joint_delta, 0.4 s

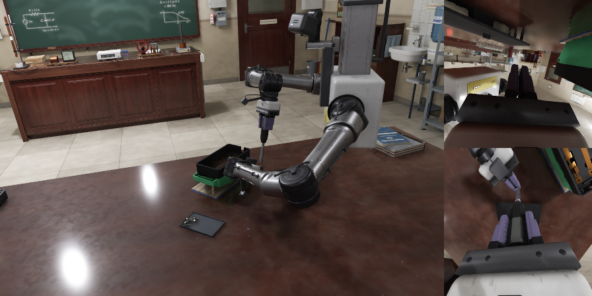R joints 98 -1 -79 109 90 -89 77, 341 147 294, 11 20 -97, 56 -82 -11, 29. L joints 58 62 -77 111 134 -69 91, 368 198 112, -44 -76 -48, 87 -50 -1, 4. Torso joints 260. Base. Camera 248 1432 779, 19 -89 -41, -98 -19 -6

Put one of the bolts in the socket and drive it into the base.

R501500501500500500500471 L499501512504517502490502 B500500500
